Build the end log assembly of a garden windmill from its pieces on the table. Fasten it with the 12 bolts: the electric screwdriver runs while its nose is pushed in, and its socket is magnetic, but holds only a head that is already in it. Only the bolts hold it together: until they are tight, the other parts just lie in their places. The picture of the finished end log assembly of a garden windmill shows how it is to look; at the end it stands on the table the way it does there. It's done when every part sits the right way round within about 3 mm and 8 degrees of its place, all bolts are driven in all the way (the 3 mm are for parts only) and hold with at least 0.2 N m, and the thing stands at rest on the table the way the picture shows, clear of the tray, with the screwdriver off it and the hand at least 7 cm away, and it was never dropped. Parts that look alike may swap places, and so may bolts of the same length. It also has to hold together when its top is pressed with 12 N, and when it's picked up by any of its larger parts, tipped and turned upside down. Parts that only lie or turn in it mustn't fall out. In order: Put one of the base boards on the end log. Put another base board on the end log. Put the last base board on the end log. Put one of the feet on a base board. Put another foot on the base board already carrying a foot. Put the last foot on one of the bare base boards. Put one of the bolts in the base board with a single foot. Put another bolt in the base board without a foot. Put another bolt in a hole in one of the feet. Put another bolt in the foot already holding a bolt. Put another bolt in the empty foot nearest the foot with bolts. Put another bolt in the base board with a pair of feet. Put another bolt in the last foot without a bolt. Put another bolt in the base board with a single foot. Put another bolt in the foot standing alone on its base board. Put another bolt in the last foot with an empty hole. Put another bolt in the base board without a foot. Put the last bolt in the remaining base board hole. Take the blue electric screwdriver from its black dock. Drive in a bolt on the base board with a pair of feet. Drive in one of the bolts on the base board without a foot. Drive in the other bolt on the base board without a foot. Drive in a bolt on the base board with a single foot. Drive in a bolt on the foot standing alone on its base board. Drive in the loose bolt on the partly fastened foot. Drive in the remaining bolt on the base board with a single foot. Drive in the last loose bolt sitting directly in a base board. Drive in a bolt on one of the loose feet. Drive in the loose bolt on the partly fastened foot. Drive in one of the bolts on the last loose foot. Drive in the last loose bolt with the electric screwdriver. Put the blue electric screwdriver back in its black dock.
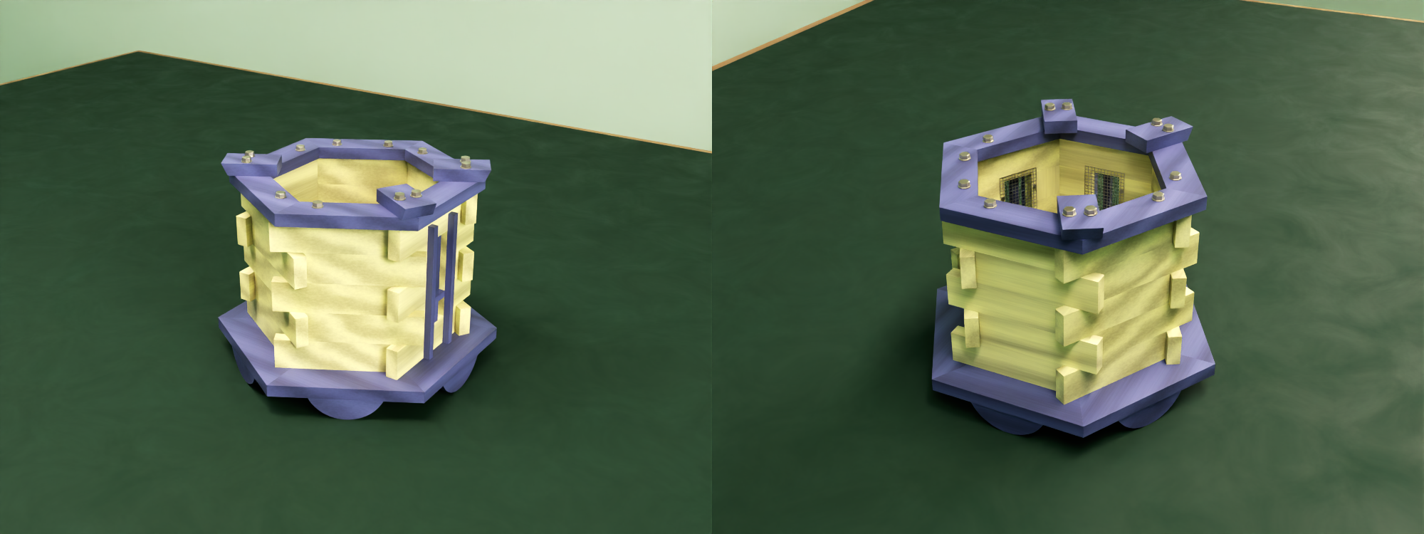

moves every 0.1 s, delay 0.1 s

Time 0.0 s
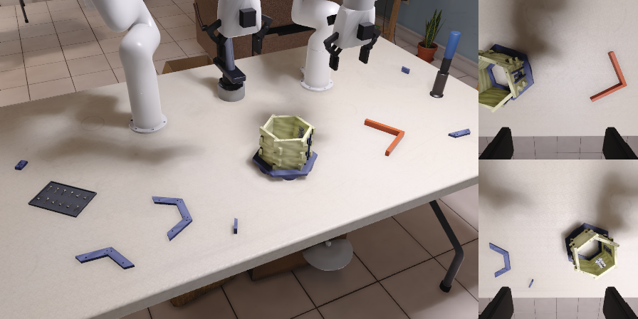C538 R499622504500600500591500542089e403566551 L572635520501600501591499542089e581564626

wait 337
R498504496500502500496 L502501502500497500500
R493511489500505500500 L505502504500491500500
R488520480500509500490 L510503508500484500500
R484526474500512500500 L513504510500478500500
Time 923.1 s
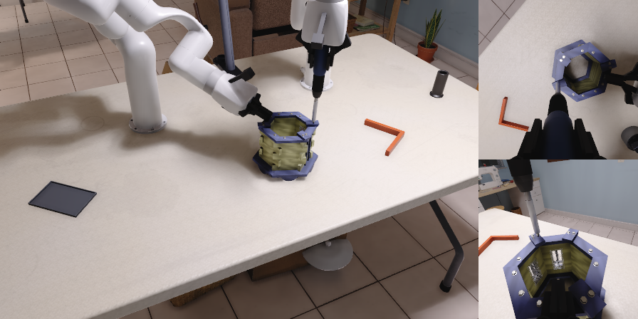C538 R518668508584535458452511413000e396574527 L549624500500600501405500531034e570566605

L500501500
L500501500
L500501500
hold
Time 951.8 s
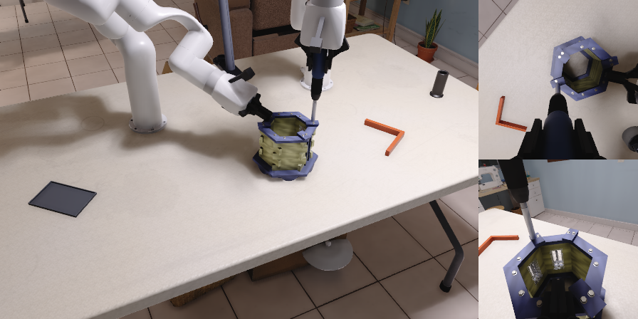C538 R518668508584535458452511413000e396574527 L549627503500600501405500531034e569565607

hold
L501506500
L501507500
hold
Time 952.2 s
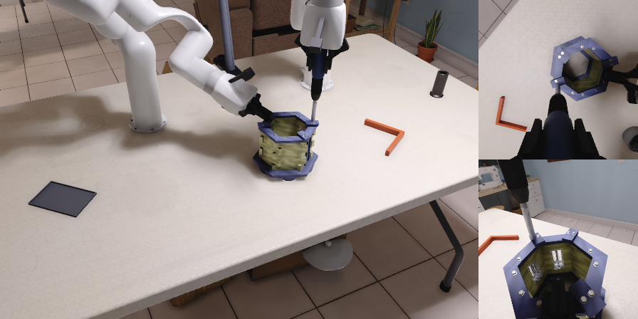C538 R518668508584535458452511413000e396574527 L549627503500600501405500531034e569565607

hold
hold
hold
hold
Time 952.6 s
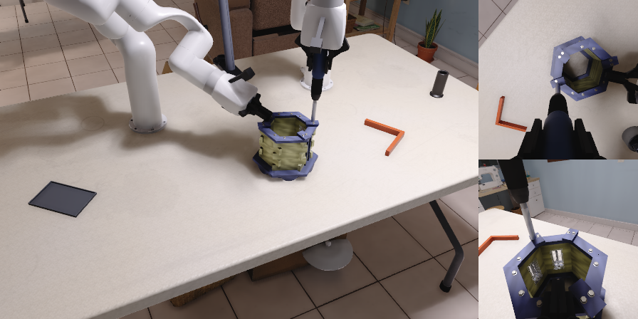C538 R518668508584535458452511413000e396574527 L549627503500600501405500531034e569565607

hold
hold
hold
hold
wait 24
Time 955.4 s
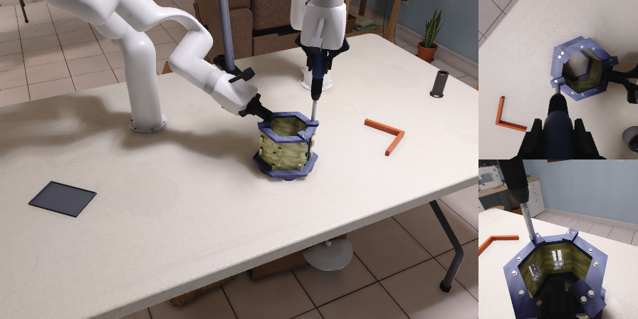C538 R518668508584535458452511413000e396574527 L549627503500600501405500531034e569565607

hold
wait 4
L500506500
L500502500
L500496500
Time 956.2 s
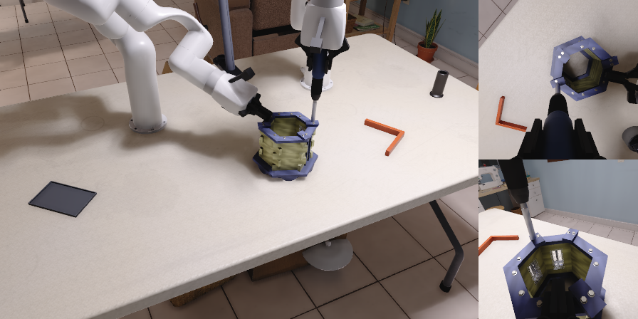C538 R518668508584535458452511413000e396574527 L549627503500600501405500531034e569565607

L500490500
L500486500
L500478500
L500476499
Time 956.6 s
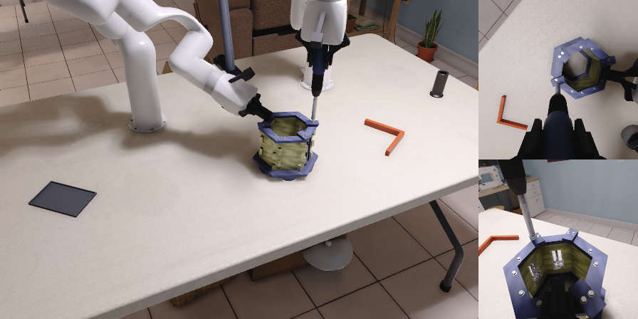C538 R518668508584535458452511413000e396574527 L549623503500600500405500531034e569565608

L500485499
L500492499
hold
hold
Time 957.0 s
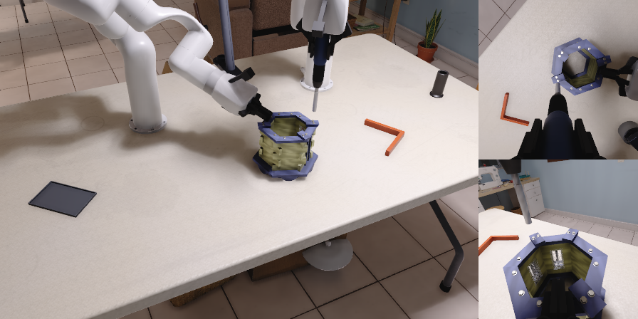C538 R518668508584535458452511413000e396574527 L549618503500600501405500531034e569566607

hold
hold
hold
hold
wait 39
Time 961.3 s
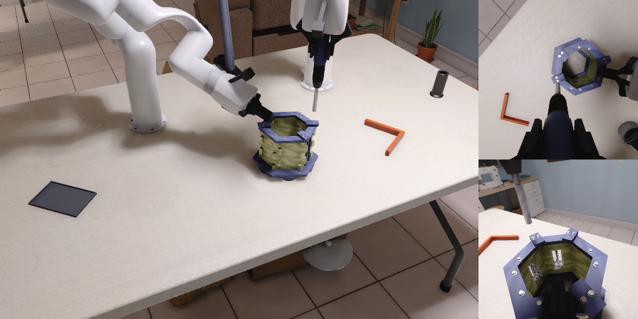C538 R518668508584535458452511413000e396574527 L549618503500600501405500531034e569566607

hold
hold
hold
hold
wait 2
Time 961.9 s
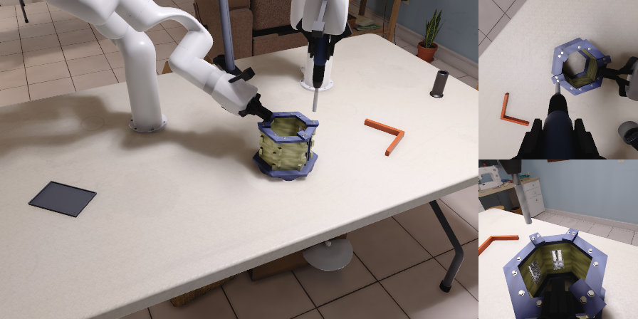C538 R518668508584535458452511413000e396574527 L549618503500600501405500531034e569566607

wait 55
R497504502 L501495501
R497494502 L502486503
R498483502501500502514 L510482508500498500500
R500472499500500500507 L524487517500495500500
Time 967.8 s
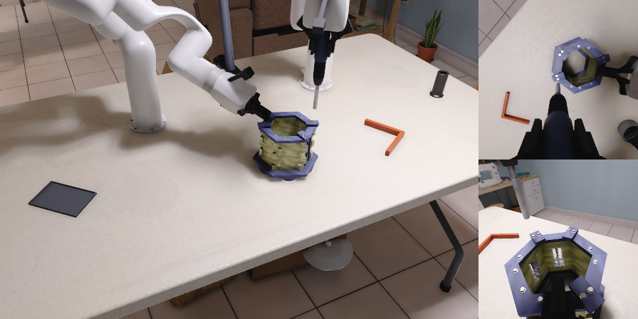C538 R517666508583537459452511413000e395574527 L550615503500600501405500531034e569566607

R501468498500500500517 L537497525500493500500
R500467499 L541502530500493500500
R500462499500500500525 L543502533500492500500
R500461499 L544503532500492500500
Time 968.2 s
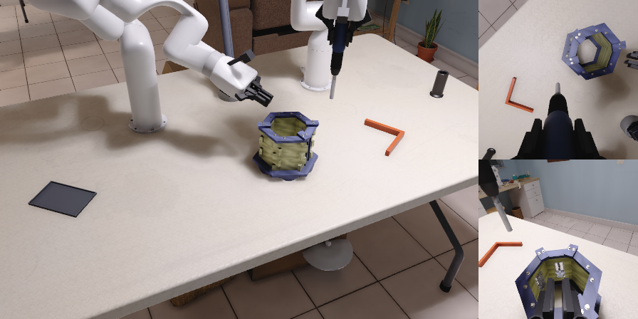C538 R517653508583537459452511413012e385577532 L564614514500600500403500522034e570564618

R500460499501500500521 L542502531500492500500
R500457499e492499531 L541502533500492500500
R500466500500500500505 L541502532500492500500
L542502532500492500500
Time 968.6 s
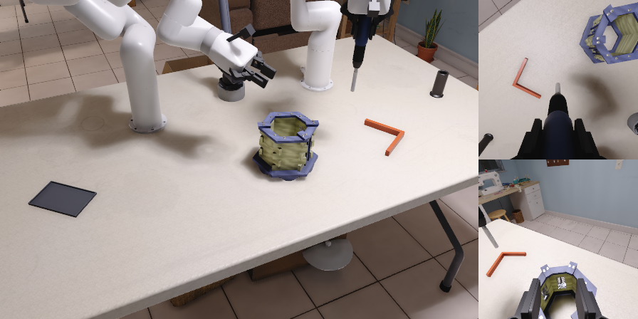C538 R517636508583537458451512413039e379579543 L582615528500600500401500511034e568564632

L541501531500493500500
L544501532500492500500
L543502531501492500500
L542502531501492500500e492504511
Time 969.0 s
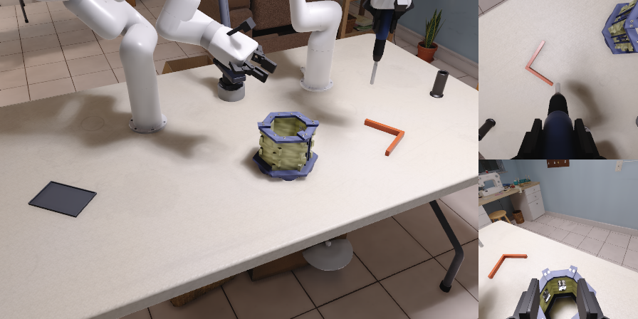C538 R517634508583537458451511413040e379578547 L599616541499600500400499500034e566566641

L542501532500492499500
L542502532500492499500
L540502531500493500500
L541504532500492500500
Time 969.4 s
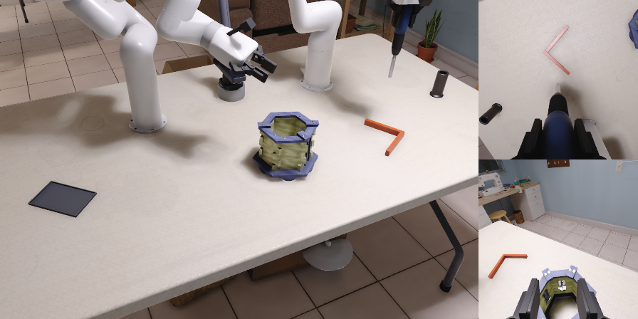C538 R517634508583537458452511413040e379578546 L616617554500600500401500488034e563568645

L541503531500492500500
L542502531500492500500
L544501532500492500500
L543501531500492500500
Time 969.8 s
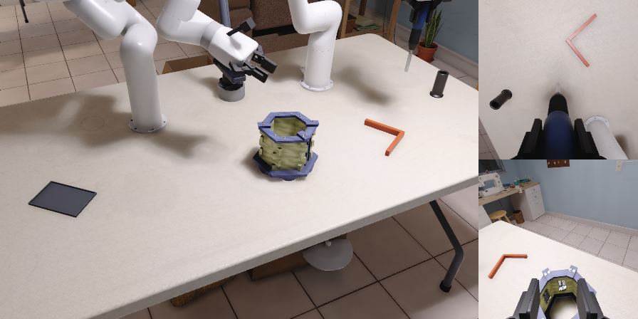C538 R517634508583537458451511413040e379578546 L634619567499600499403499477034e563568646

L543502532500492500500
L542501533500492499500
L540501532500493499500
L541501532500492500500
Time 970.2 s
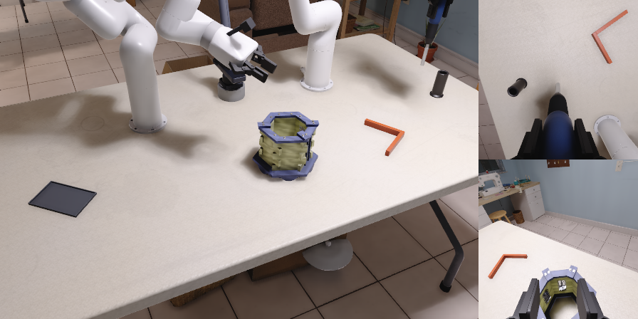C538 R517634508583537458451511413040e379578546 L651620580500600499406499467034e564567644

L542501532500492500500
L542502531500492500500
L542502531500492499500
L540503531500493500500
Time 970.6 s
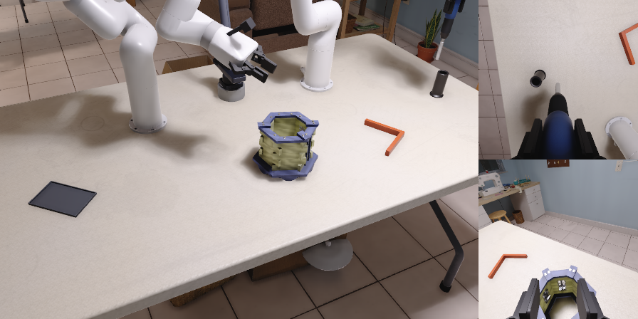C538 R517634508583538458451511413040e379578546 L668621594499600499410498456034e570565637

L535504527500494499500
L523510519500496500500
L511513508500498499500
L504518502
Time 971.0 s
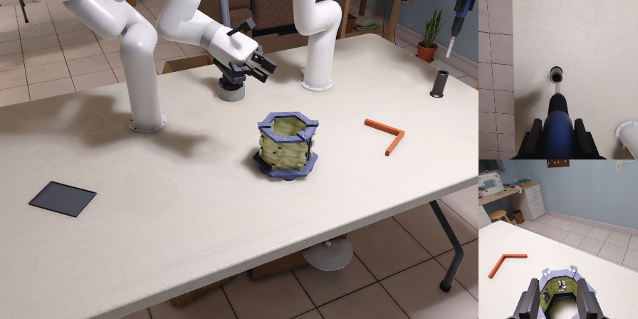C538 R517634508583538458451511413040e379578546 L680624603499600498414499450034e576564630

L501516500
L500509499
hold
hold
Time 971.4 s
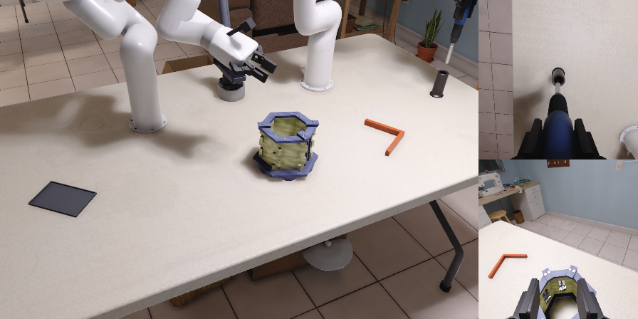C538 R517634508583537458451511413040e379578546 L681630604500600499414499449034e577564629

hold
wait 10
L500505499
L500513498
L499520498
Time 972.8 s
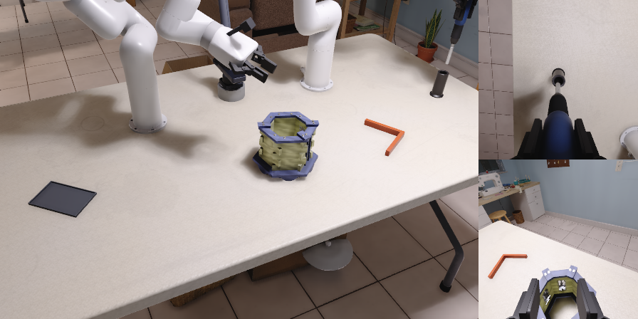C538 R517634508583537458451511413040e379578546 L681631603500600499414499449034e577564630

L500522499
L500522500
L500522501
L500520500
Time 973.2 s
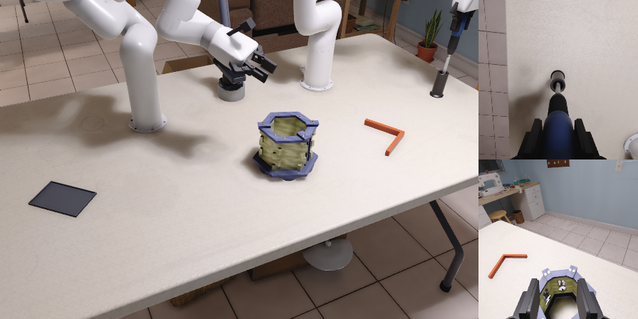C538 R517634508583537458451511413040e379578546 L681641603499600499414499449034e578564629

L500521500
L500522499
L500523500
L500521500
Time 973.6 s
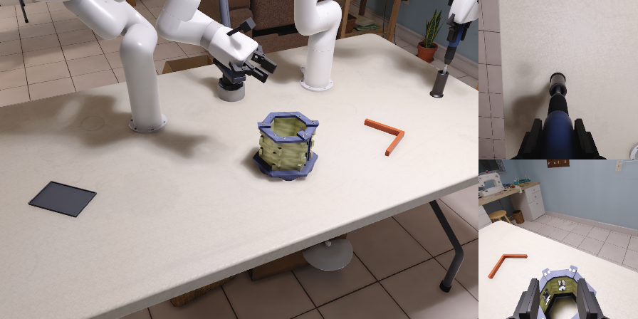C538 R517634508583537458451511413040e379578546 L681650603500600499414499449034e579564627

L500518500
L500511500
hold
L500500501
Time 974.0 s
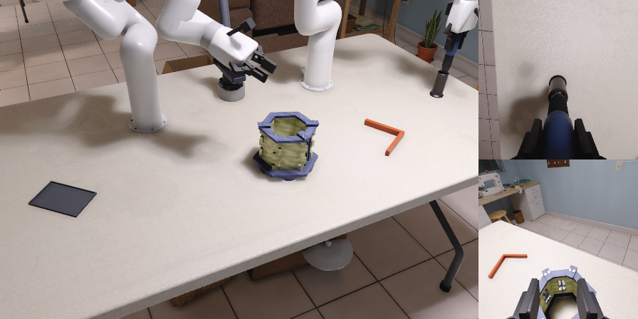C538 R517634508583537458451511413040e379578546 L681657603500600499414499449034e581564625

hold
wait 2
L500500499
L500502499
L500505500
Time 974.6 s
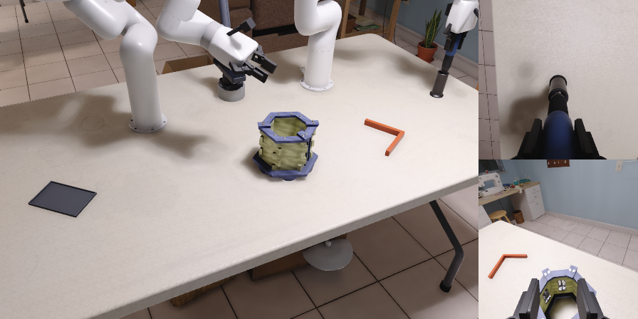C538 R517634508583537458451511413040e379578546 L681657603500600498414499449034e581564625

L500505500
L500505500
L500504500
L500498500500500500500
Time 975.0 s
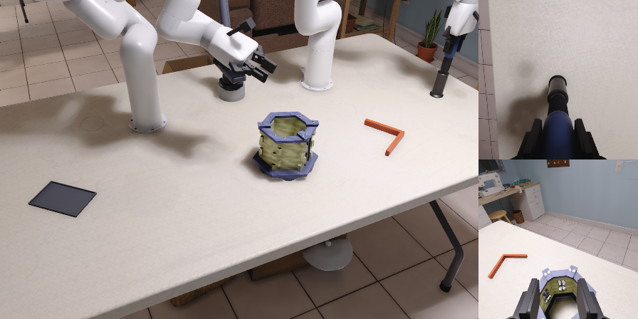C538 R517634508583537458451511413040e379578546 L681659603499600499414498449034e582564624

hold
hold
hold
hold
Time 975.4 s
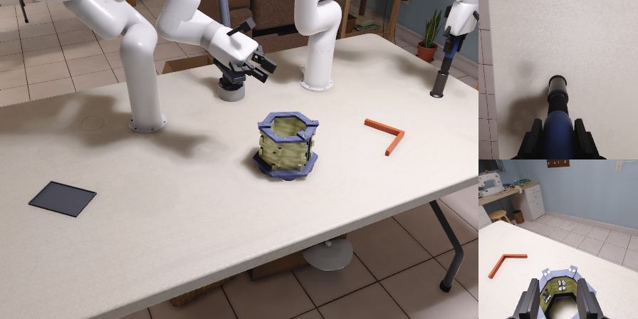C538 R517634508583537458451511413040e379578546 L681659603499600499414499449034e582564624

hold
hold
L501500500499500499520
hold
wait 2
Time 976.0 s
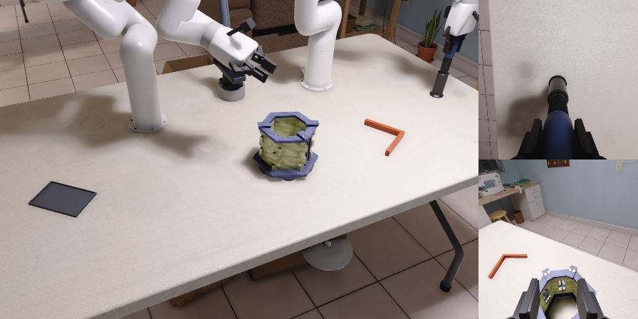C538 R517634508583537458451511413040e379578546 L681659603500600498414499449036e582564624

hold
L499501500
L499496500
L499486500
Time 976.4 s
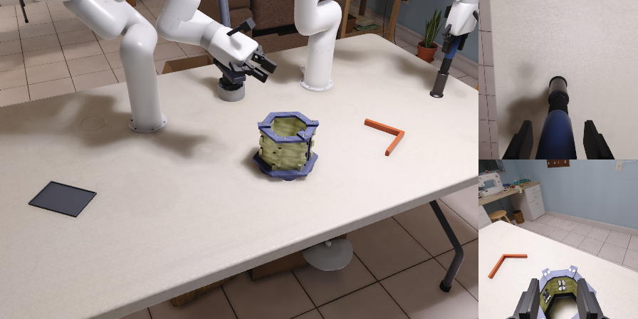C538 R517634508583537458451511413040e379578546 L681659603500600498414499449054e581564625

L500475499
L499468499
L499465500
L500464501
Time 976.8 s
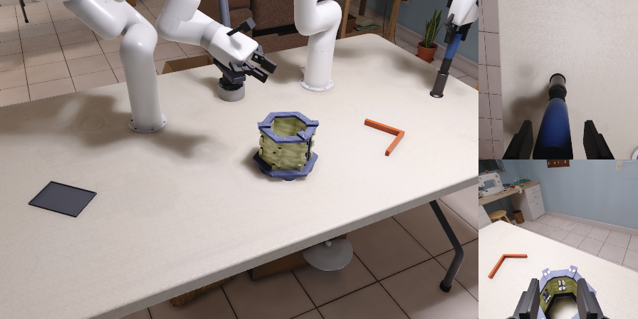C538 R517634508583537458451511413040e379578546 L681648603500600498414499449054e579564627

L500467501501500501500
L500472500
L499481500
L500491500
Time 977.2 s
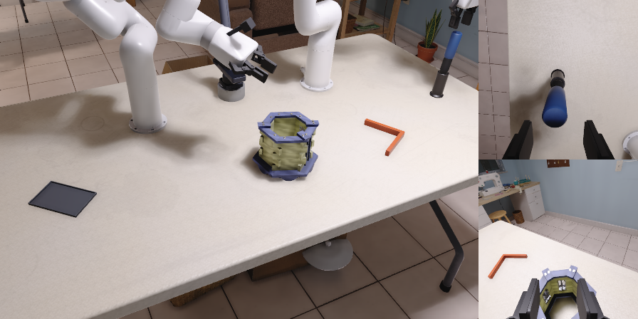C538 R517634508583537458451511413040e379578546 L681636603500600499414499449054e577564629

L500498500
hold
hold
hold
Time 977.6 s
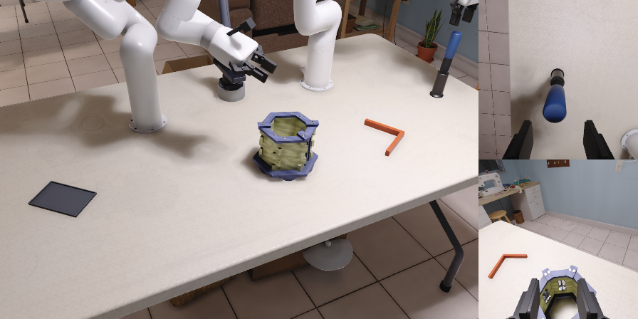C538 R517634508583537458451511413040e379578546 L681634603499600499414499449054e577564629

hold
hold
hold
hold
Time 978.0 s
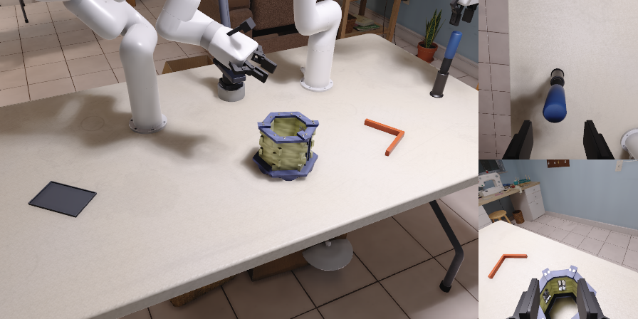C538 R517634508583537458451511413040e379578546 L681635603499600499414499449054e577564629

hold
hold
hold
hold
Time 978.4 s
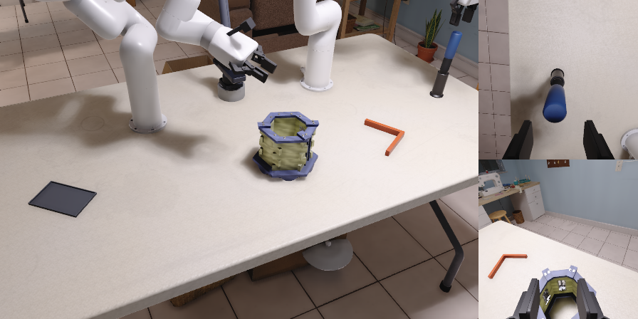C538 R517634508583537458451511413040e379578546 L681635603499600499414499449054e577564629

done
